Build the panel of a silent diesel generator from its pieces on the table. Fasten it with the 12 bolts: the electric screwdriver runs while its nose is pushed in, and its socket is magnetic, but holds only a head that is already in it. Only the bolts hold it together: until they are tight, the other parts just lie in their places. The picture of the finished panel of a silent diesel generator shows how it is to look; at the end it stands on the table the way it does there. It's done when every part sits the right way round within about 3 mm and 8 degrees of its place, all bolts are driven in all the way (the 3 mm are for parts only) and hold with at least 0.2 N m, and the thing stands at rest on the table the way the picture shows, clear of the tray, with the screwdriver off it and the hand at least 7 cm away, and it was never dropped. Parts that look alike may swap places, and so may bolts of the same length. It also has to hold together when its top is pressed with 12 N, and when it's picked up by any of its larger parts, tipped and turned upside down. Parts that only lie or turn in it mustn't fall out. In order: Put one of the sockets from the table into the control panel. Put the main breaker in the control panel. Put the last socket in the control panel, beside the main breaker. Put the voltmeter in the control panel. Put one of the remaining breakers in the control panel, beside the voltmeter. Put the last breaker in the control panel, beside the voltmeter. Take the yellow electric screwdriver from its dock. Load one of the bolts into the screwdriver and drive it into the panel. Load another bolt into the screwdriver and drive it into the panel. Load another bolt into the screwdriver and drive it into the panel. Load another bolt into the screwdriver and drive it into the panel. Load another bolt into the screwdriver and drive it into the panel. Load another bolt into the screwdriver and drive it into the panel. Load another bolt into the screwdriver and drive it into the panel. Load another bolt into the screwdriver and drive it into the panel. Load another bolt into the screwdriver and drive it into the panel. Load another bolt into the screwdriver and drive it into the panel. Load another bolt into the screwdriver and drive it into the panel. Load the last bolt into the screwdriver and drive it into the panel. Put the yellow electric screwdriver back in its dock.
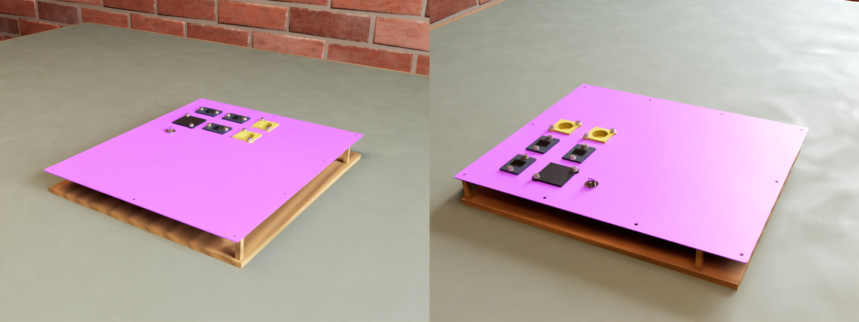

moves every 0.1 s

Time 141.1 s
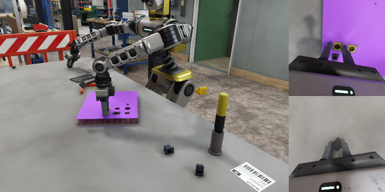C524 R352622687454582533559500581026e443550684 L462618467502600499501501600035e527534466

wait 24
R500498500 L500498500
R500494501 L499494501
R501486499 L499488503501500501500
R503478496498500500500 L499482507502500502500
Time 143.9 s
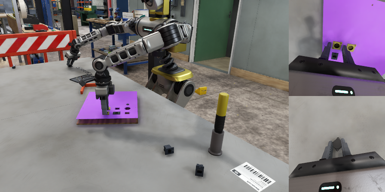C524 R352621687454582533559500581026e444549685 L461616468501600499501501600035e528533466

R507475489496500498500 L497478516506499505500
R513477479492500496500 L493476528512499508500
R521484468489501494500 L491478539518499511518
R528490460486501492500 L490480549521499513500
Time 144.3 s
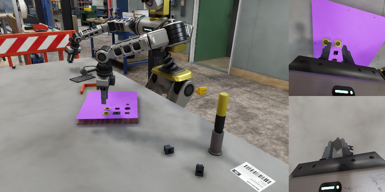C524 R358610679458587525560506580026e447543688 L459606479490598515501485599039e533532464

R531494454484501490500 L489481555523499515500
R532494451483502489500 L489480556525499515500
R532494450483502489500 L489479555525498515500e514512497
R532494449483502489500 L488478555525498516500
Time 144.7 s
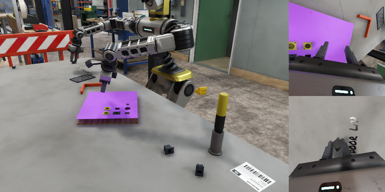C524 R369608661470595506563515577026e449539690 L455598499473586543505456590053e540536462

R532495449483502488500 L488477555525499516500
R532495448484501488500 L489476553525499515500
R532493447484501488500 L491476550524499514500
R532491449484502488500 L493479545521499513500
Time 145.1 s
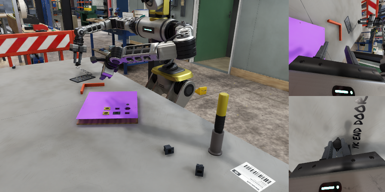C524 R385605637487597481568522570026e449539689 L450587524454554571517427566053e543545462

R532491450485502487500 L494484535517500511500
R531491450485501487500 L495489524512500507500
R530492449485501487500 L497494513507500504500
R531492449485502487500e491508492 L499498505
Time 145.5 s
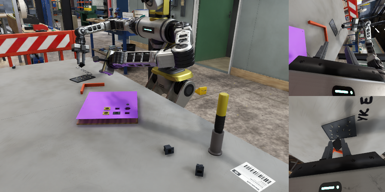C524 R398601615504592461574524563026e446542688 L448582535449535579526419552053e542553463

R532492448486501486500
R532491450486501486500
R533491452486501486500
R533490452486501486500e490512489
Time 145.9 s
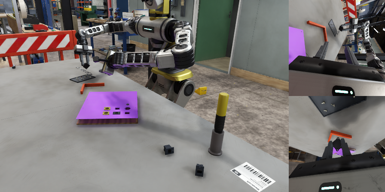C524 R411597594521579443579521557026e442547684 L448582536449534579526419552053e542553463

R533489452487500486500
R532489452487500485500
R532490453487500485500
R531491452488500485500
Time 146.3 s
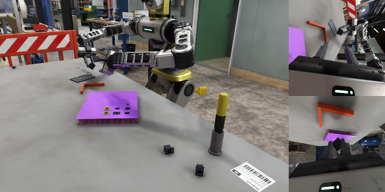C524 R425593573536561429583514554026e437554677 L448582536449534579526419552053e542553463

R531490452488499485500
R531489453488499485500
R528489457489499486500
R525491462490499487500
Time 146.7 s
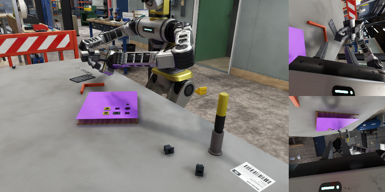C524 R438589553548539421584505553026e433566666 L448582536449534579526419552053e542553463

R520494470492499490500
R513496480494499493500
R507497489497500496500
hold
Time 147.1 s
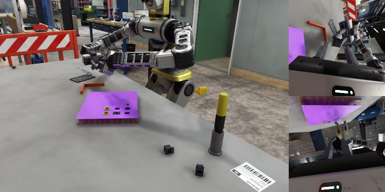C524 R444587544552526419584500554026e432572658 L448582536449534579526419552053e542553463

hold
hold
hold
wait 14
L500500500500500500494
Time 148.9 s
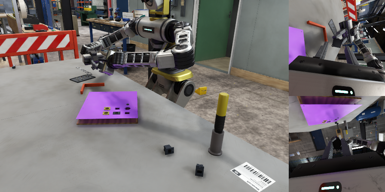C524 R444586544552526419584500554026e432572658 L448582536449534579526419552053e542553463

L499500502
L499501503
L497502506500501500500
L495504510
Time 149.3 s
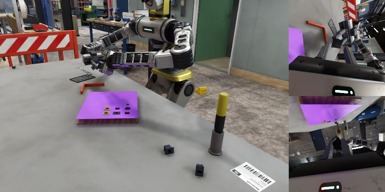C524 R444586544552526419584500554026e432572658 L448582537449534579526419552047e541553464

L493505511501501499500
L493505510
L495503508
L497502505
